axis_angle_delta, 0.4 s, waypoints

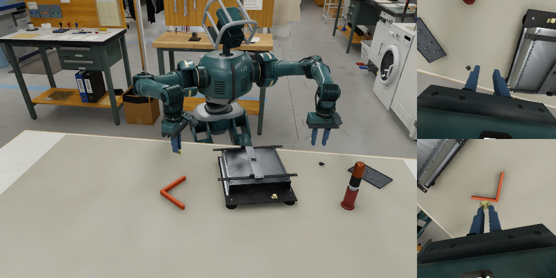R 552 -354 216, -1 0 -100, 80 -60 0, 12. L 615 197 181, 0 1 -100, -30 -95 0, 30. Base. Camera 1464 -467 822, -82 21 -53, 26 97 -2

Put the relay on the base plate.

right position: 0.0 -0.1 0.0; rotation: 0.56 -0.82 -0.07 0.1; gripper: 0.8
left position: 0.0 0.0 0.0; rotation: 1.00 -0.07 -0.04 0.1
base: 2.6 5.6 4.1
